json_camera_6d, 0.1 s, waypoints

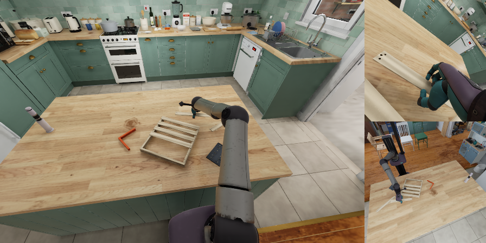R 89 -49 1081, 0 70 71, 10 -71 70, 16, tips 18 25 107, 18 67 108, 7 45 63, -10 43 56, -22 41 51. Base. Camera 789, 0 -70 -71
{"arm": {"position": [0.089, -0.049, 1.081], "rotation": [-0.995, -0.071, 0.067, 0.098, -0.709, 0.699], "gripper": 0.016, "thumb": [0.018, 0.025, 0.107], "index": [0.018, 0.067, 0.108], "middle": [0.007, 0.045, 0.063], "ring": [-0.010, 0.043, 0.056], "little": [-0.022, 0.041, 0.051]}, "base": [0.000, 0.000, 0.000]}

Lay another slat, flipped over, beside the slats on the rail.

{"arm": {"position": [0.047, -0.026, 1.023], "rotation": [-0.996, -0.062, 0.060, 0.087, -0.706, 0.703], "gripper": 0.001, "thumb": [0.018, 0.035, 0.102], "index": [0.020, 0.055, 0.103], "middle": [0.007, 0.045, 0.063], "ring": [-0.010, 0.043, 0.056], "little": [-0.021, 0.041, 0.051]}, "base": [0.000, 0.000, 0.000]}
